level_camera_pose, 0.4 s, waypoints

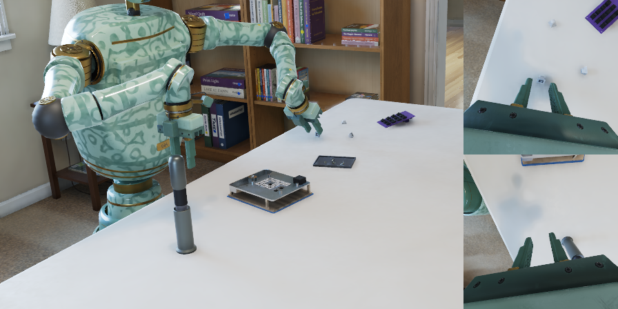R -160 553 1514, 0 100 1, 79 1 -61, 33. L 217 684 2089, 39 80 46, 77 0 -64, 34. Base. Camera 1476, -3 34 94, 100 8 0
R460638628500600501579501439033 L554671772539580546577500436034 B500500500

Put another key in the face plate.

L556676773539580546577500436034
